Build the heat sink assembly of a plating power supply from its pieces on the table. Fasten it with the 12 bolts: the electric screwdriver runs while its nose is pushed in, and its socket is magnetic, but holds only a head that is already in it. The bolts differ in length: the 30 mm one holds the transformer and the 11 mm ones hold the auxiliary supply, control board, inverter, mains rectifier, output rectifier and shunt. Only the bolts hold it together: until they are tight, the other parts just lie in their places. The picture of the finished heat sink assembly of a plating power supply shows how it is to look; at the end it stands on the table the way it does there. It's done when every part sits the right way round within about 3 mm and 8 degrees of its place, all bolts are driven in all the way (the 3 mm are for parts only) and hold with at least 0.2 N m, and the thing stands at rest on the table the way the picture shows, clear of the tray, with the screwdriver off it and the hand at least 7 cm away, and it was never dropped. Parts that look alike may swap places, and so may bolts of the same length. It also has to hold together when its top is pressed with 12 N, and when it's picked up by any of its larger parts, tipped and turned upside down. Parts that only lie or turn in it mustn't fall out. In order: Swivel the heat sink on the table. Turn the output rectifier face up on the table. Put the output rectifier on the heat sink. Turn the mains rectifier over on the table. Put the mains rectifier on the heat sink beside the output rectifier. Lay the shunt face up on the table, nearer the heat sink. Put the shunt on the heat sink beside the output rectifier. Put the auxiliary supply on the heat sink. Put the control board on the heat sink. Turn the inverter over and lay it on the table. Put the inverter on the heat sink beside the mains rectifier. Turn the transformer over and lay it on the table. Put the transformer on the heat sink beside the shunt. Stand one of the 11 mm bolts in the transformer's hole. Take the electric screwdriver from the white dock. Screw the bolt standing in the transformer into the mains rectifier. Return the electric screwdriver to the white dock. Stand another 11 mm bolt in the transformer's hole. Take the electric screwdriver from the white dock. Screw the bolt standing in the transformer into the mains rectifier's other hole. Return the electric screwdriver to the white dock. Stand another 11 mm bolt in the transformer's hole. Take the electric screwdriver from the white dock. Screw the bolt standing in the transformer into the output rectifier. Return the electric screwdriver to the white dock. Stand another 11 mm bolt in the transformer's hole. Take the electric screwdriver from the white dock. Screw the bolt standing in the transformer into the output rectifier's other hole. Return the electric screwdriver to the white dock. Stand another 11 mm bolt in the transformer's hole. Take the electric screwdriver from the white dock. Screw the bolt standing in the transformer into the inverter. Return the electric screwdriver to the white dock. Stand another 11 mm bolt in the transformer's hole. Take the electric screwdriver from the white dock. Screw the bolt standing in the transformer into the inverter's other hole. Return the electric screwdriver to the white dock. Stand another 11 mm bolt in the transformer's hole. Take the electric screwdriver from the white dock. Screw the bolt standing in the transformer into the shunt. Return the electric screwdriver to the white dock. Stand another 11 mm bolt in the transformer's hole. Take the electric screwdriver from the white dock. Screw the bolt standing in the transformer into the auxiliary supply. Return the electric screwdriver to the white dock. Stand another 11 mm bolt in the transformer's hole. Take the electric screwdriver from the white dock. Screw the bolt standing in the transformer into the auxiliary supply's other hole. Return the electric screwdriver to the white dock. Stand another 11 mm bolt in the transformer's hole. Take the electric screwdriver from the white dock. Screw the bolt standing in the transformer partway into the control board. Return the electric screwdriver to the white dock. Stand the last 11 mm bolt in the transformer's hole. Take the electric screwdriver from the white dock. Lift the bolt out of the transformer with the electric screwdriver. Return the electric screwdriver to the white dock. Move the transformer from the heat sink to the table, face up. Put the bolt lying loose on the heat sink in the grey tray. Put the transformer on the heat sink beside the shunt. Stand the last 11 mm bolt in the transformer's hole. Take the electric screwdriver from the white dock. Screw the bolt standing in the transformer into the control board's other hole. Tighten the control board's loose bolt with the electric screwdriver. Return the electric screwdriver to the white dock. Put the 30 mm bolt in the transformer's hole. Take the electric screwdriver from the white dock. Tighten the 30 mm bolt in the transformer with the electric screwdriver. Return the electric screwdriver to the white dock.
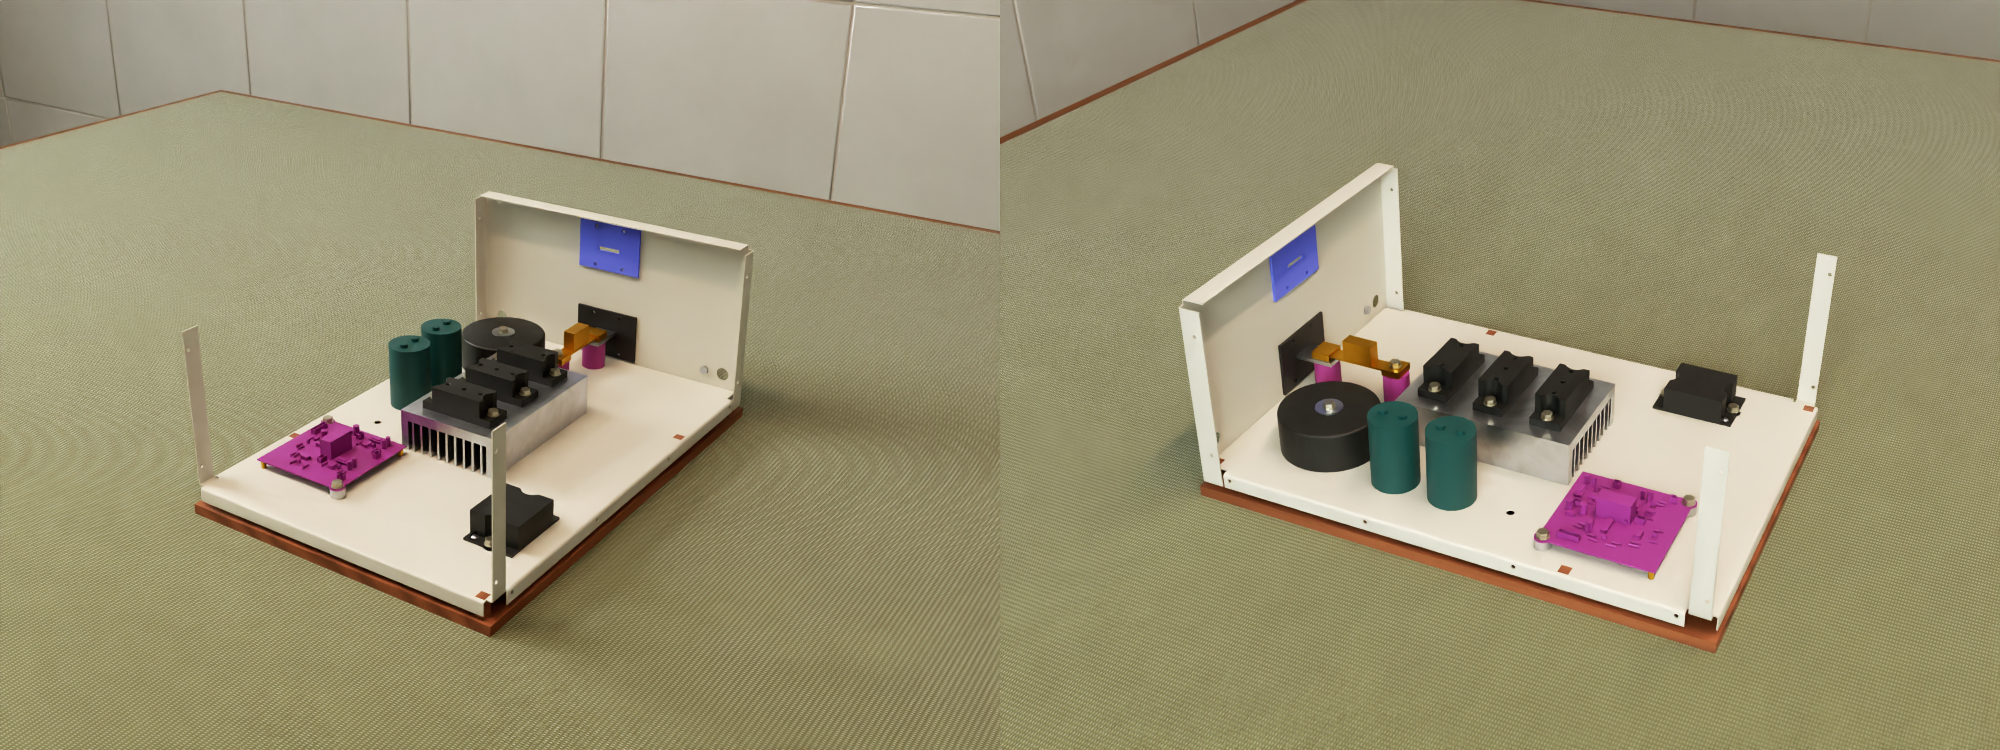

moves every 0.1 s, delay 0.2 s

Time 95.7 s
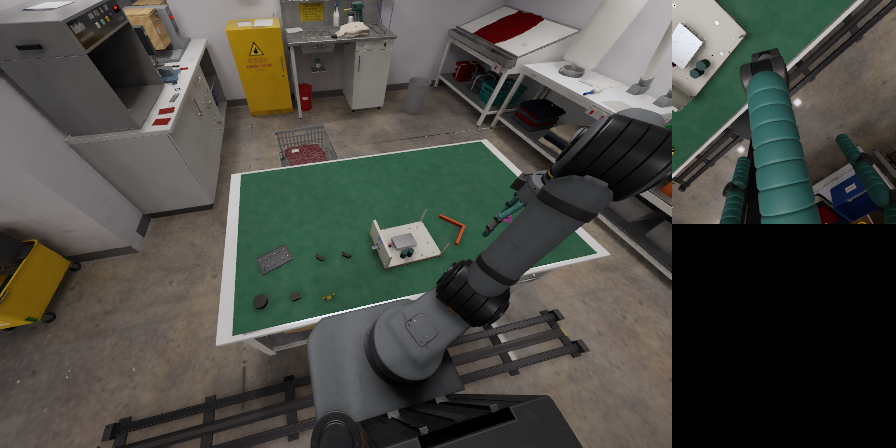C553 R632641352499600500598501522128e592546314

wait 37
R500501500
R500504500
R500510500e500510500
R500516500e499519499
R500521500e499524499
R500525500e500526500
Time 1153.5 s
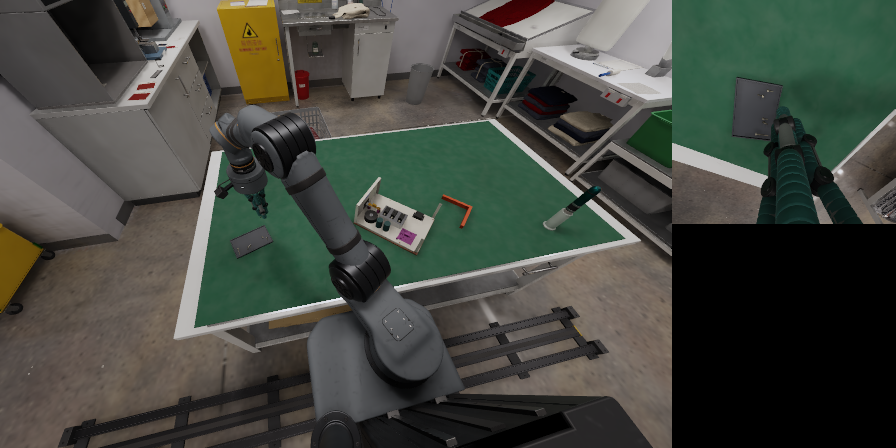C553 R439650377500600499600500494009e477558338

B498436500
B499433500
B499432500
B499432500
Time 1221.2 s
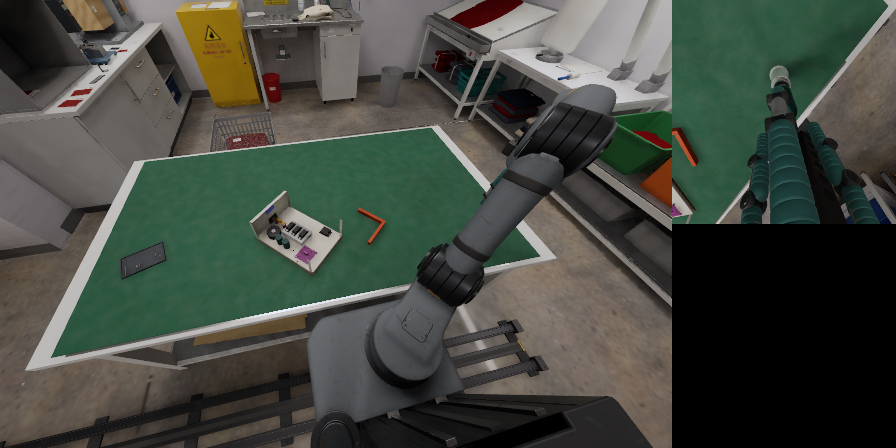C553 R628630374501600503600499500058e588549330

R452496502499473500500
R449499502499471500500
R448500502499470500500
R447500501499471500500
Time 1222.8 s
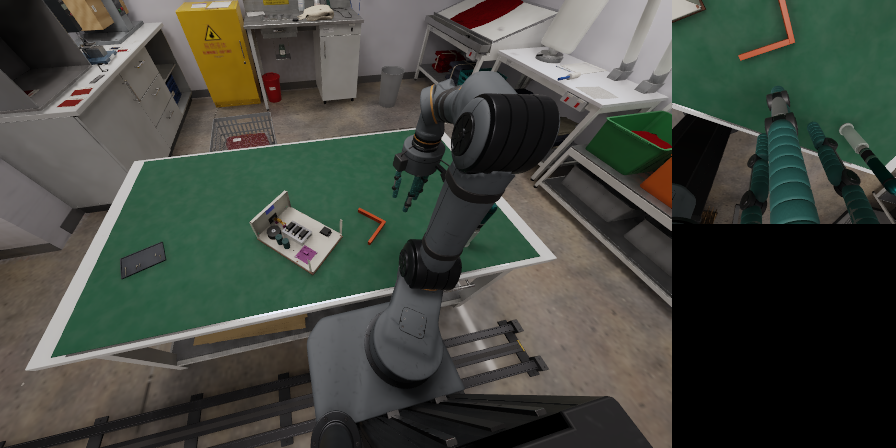C553 R557630376501600502515498599058e553540318

R501500500500500500500
B500501500
B500507500
B500517500
B500528500
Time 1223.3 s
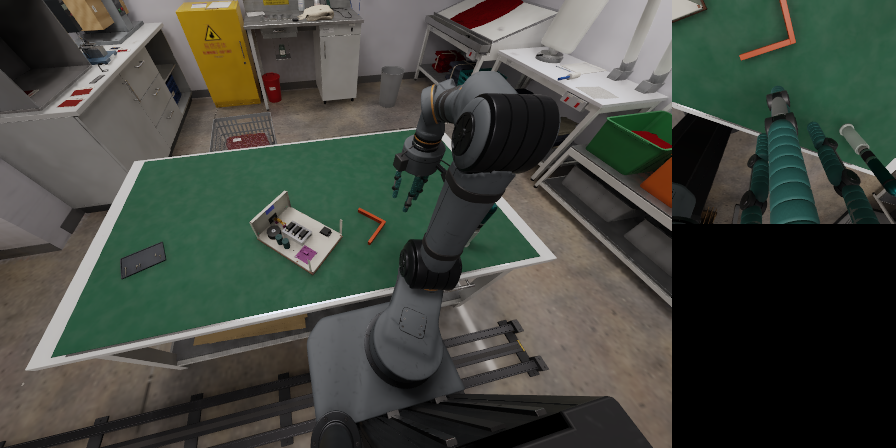C553 R557630375501600501515499599058e553540318

B501537500
R498499500 B501546500
B500553500
B501559500
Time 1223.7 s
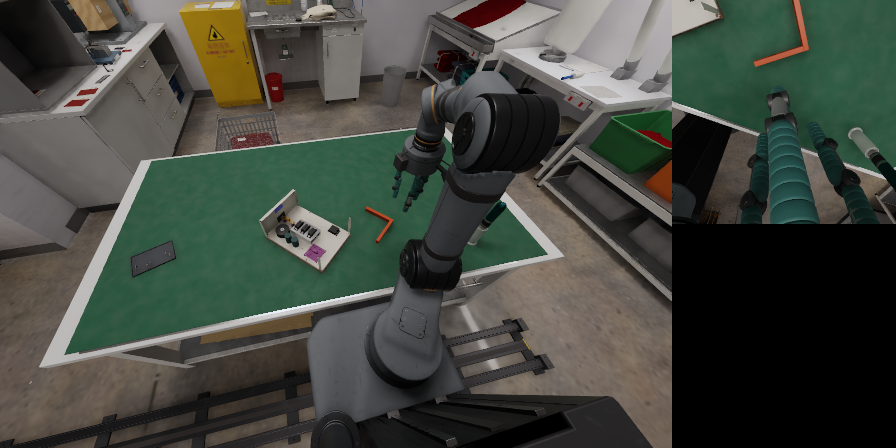C553 R557630376500600501515499599058e553540318

B502563501
B501565501
B501566500
B501566500
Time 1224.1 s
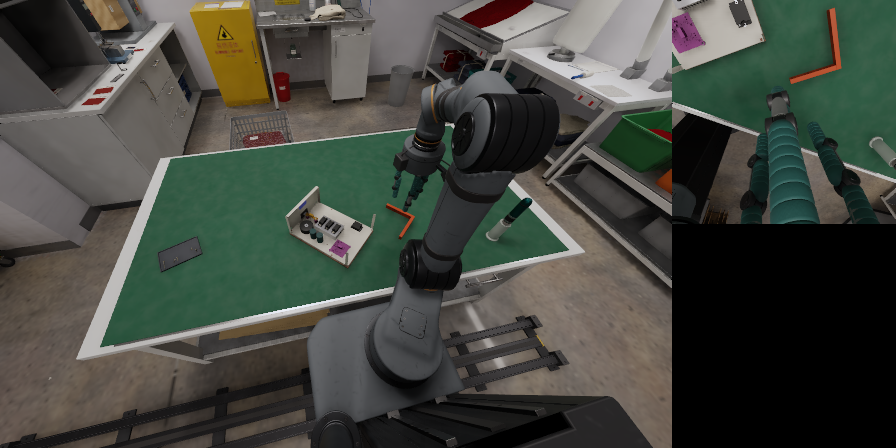C553 R557630376500600501515499599058e553540318

B501564500
B501560500
B501554500
B501547500
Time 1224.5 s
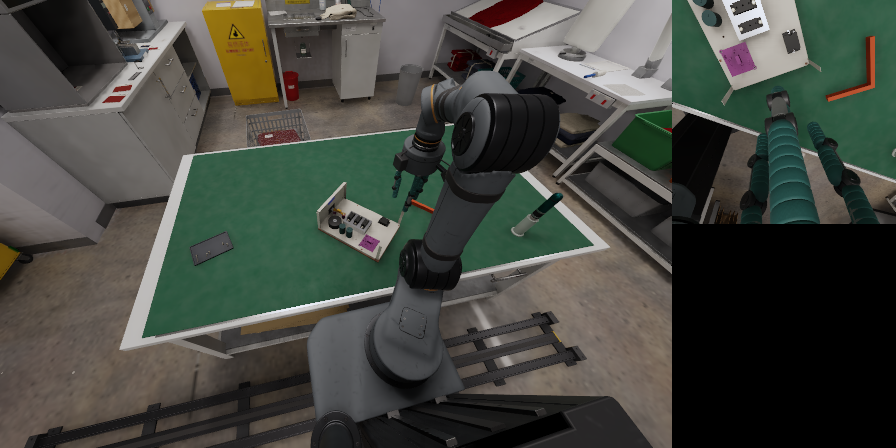C553 R557630376501600501515499599058e550540318

B501539500
B501529500
B500519500
B500509500
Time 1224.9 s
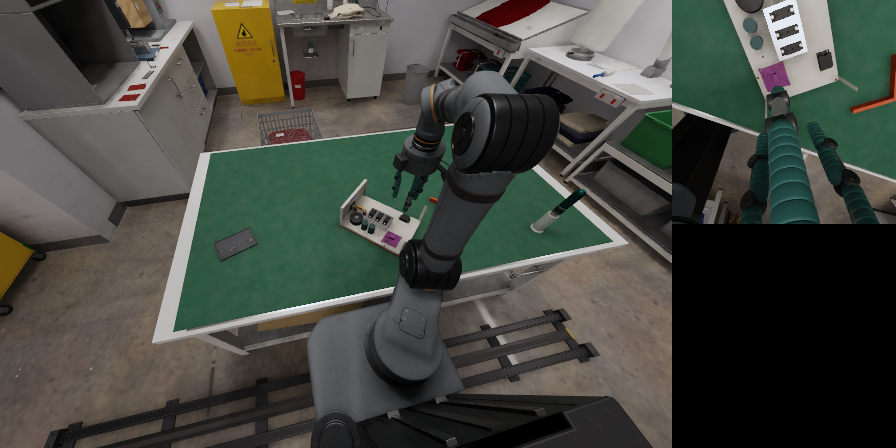C553 R557630376501600501515499599058e554539318

hold
hold
hold
hold
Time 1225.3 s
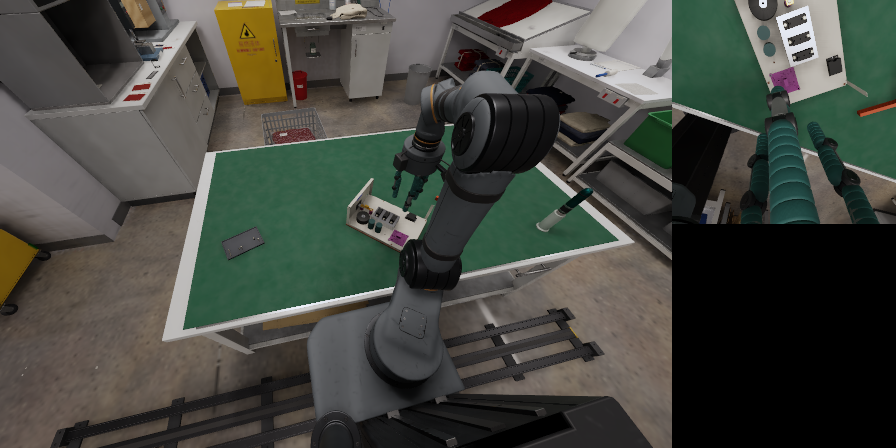C553 R557630376501600501515499599058e554540318

hold
hold
hold
hold
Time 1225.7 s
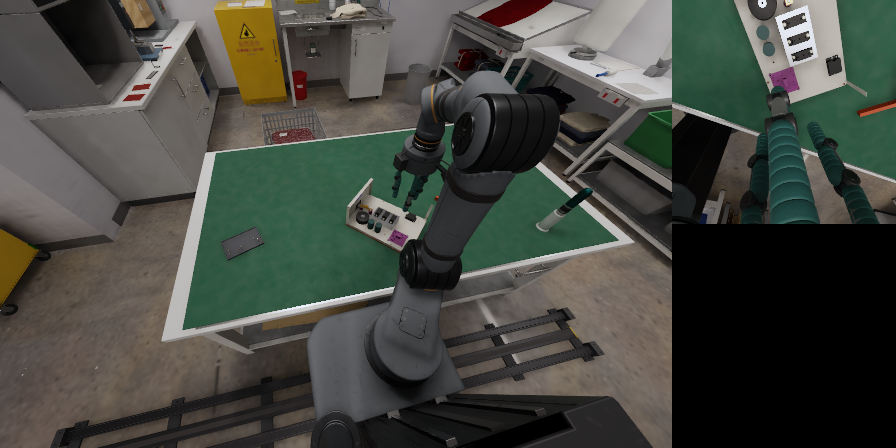C553 R557630376501600501515499599058e554540318

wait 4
R498501500500500500476
R493503500
R485505500
R474509501
R464514501
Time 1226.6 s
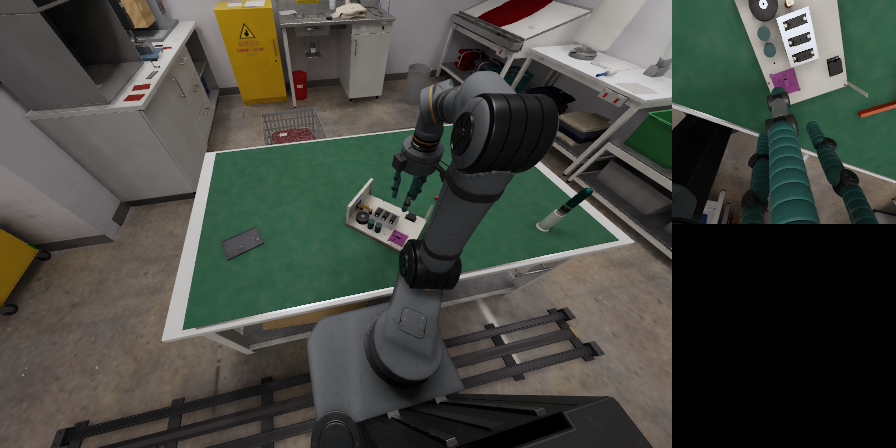C553 R556631376501600501515499599051e553540318

R456516501
R453517501
R453518500
R453518500500500501500
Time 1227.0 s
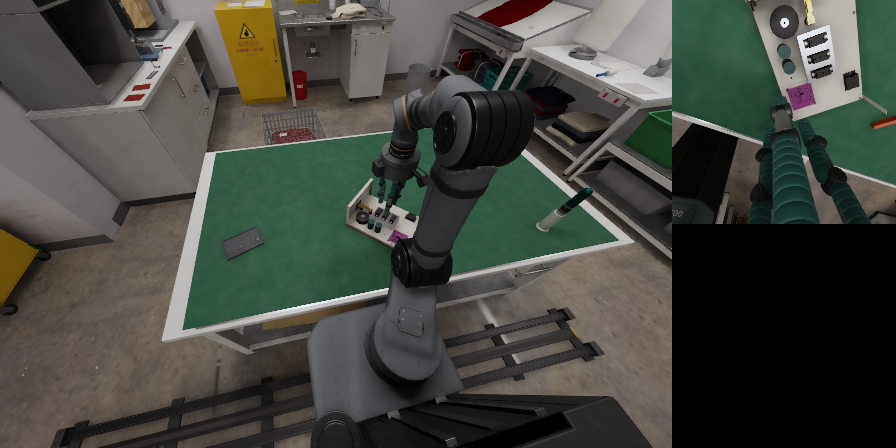C553 R541636376501600501515499599034e547540321

R453518501
R453518502
R453518502
R453518501
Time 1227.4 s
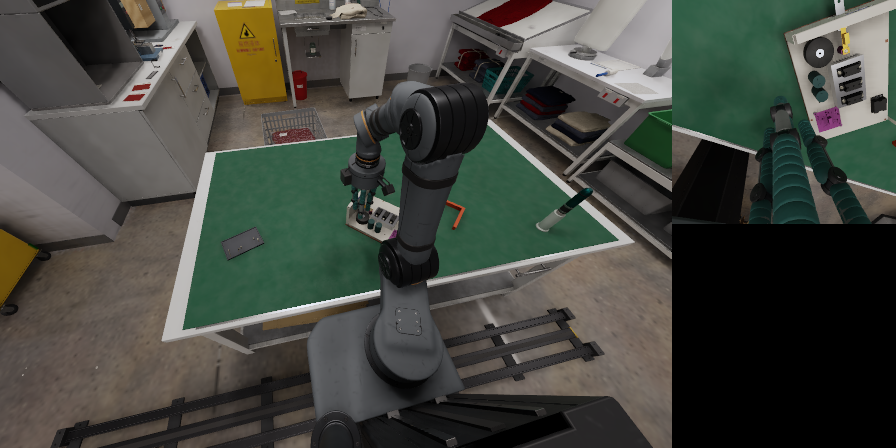C553 R523643376501600501516499599034e536541327

R454518501
R454517501500500501500
R454517501
R454517501
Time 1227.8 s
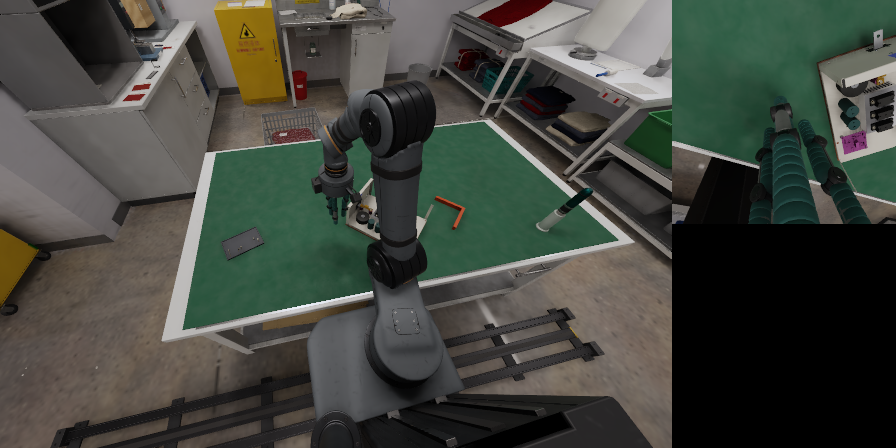C553 R500653376501600500516500599034e522544335

R454517501
R453517501
R453517501
R453518501
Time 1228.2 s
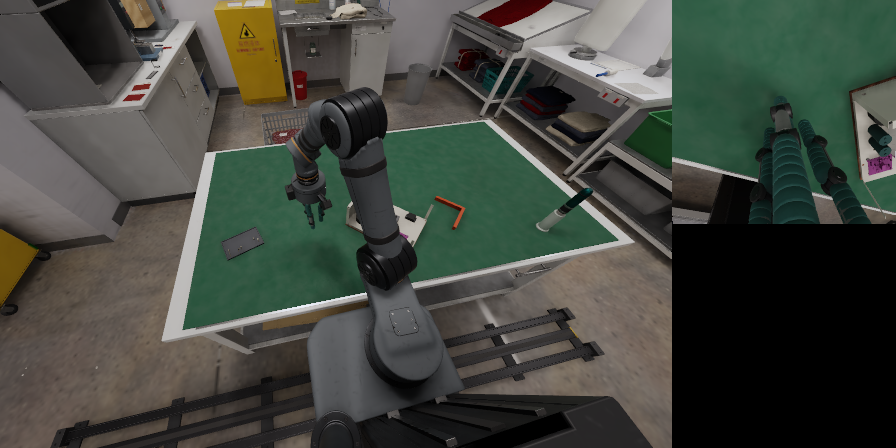C553 R483659377501600500516500599034e507549341

R453518501
R453518501
R453518501
R453517502500500502500
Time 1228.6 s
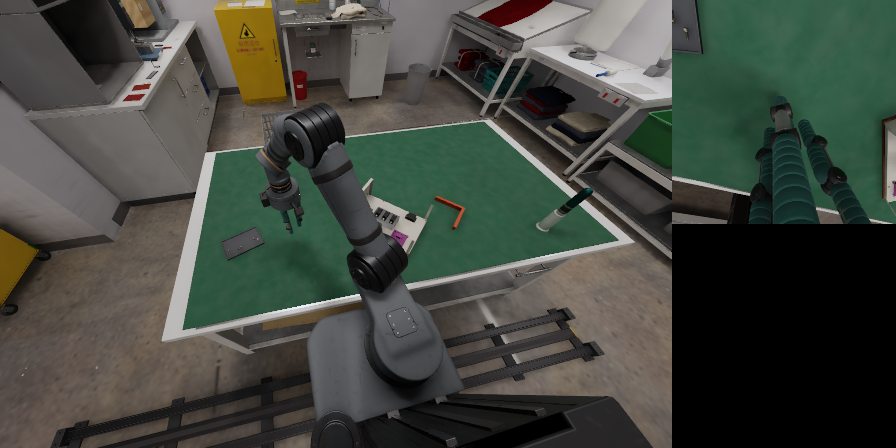C553 R459668377502600500516500599034e490557344

R454517502
R455517502
R458516502
R465513502
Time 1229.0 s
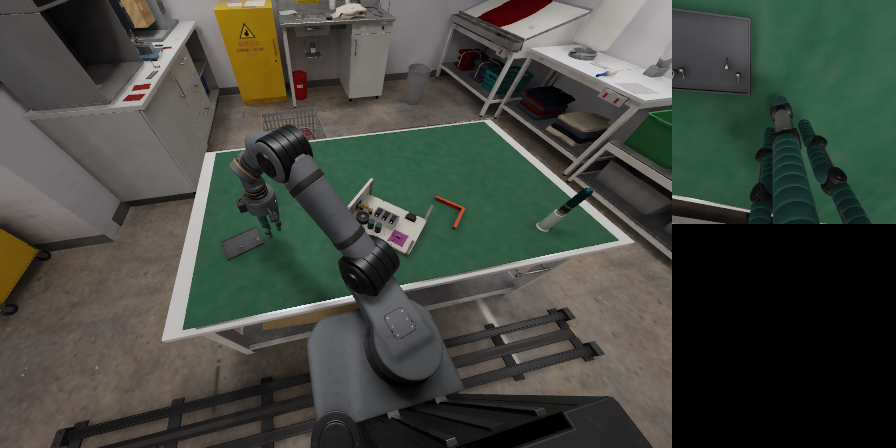C553 R439676377501600499516501599034e475569346

R475509502
R485505502
hold
R499500501
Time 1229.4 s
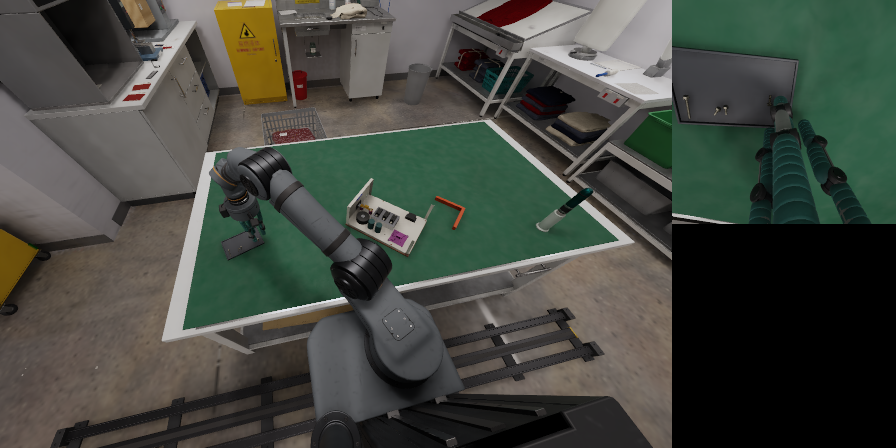C553 R423682377501600499516501599034e464581346

hold
hold
hold
R500500500
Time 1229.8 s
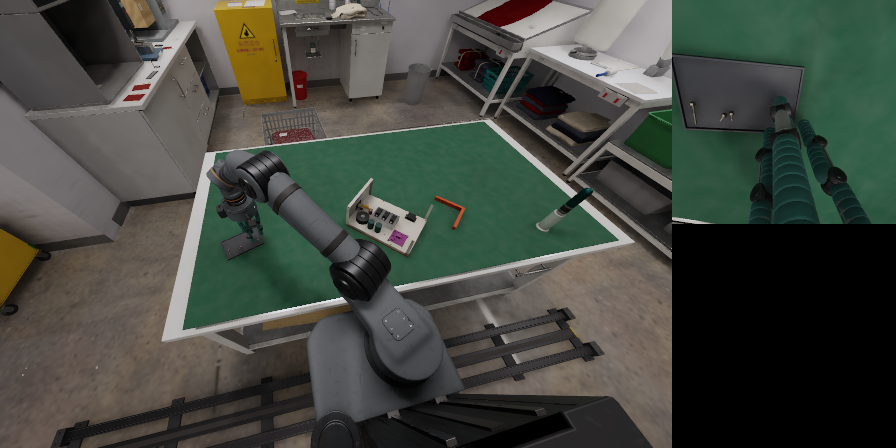C553 R421683377500600499516501599034e463582346

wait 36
R499501500
R498502500500501500500
R496504500500502500500
R495506500500503500500
R496507501500503500500
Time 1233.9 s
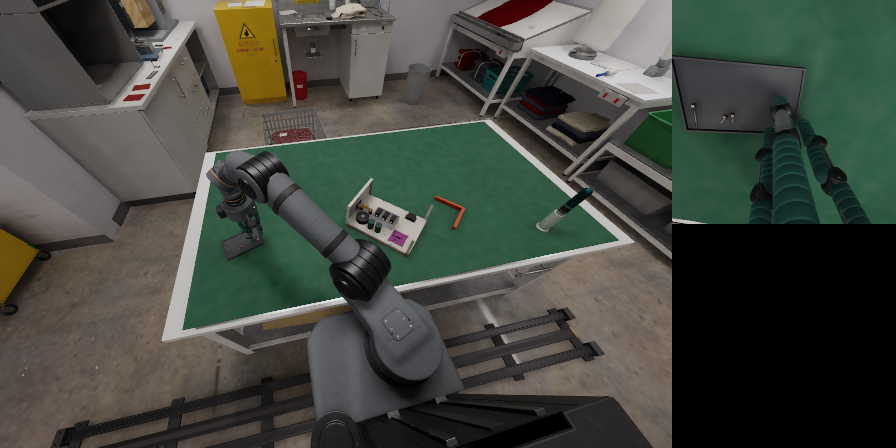C553 R421683377500600499517501599034e462582346

R497507501500502500500
R498505500
R499503500500501500500
R499502499
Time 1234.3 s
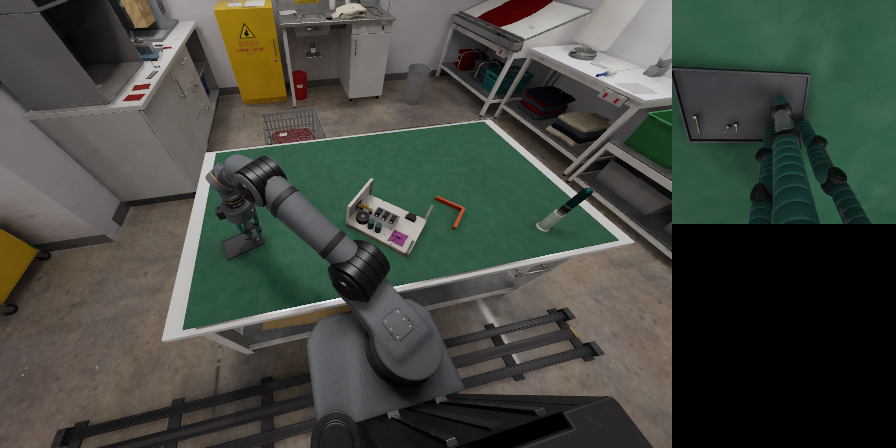C553 R419686378500600499520501598034e461585346

R498501498
R498500497
R497500497
R497500496
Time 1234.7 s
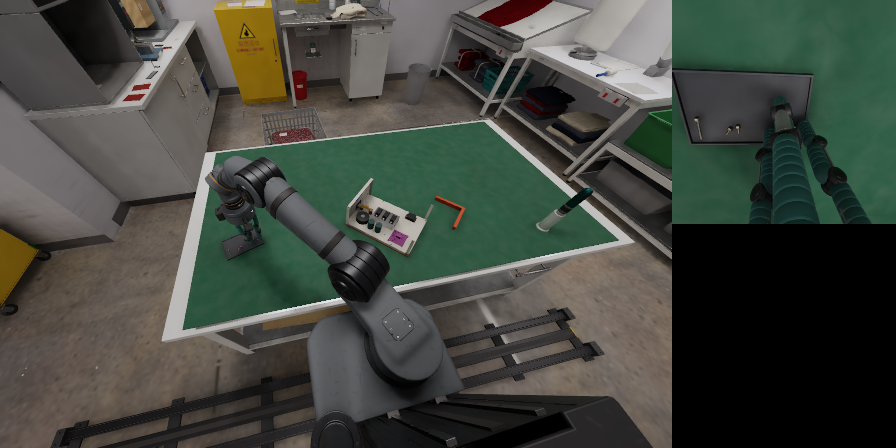C553 R419687377500600499521501598034e460586346

R497500496
R497500496
R497500496
R497500496
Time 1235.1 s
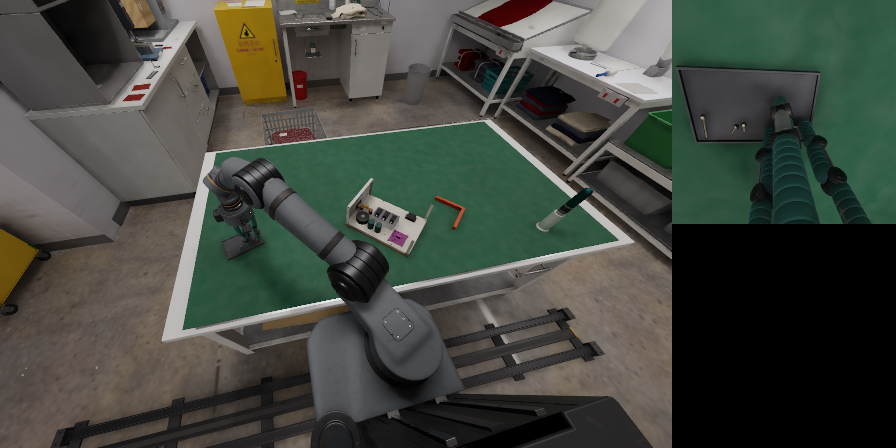C553 R418687376500600499521501598034e459586345

R497500496
R497500497
R497500497
R497499497
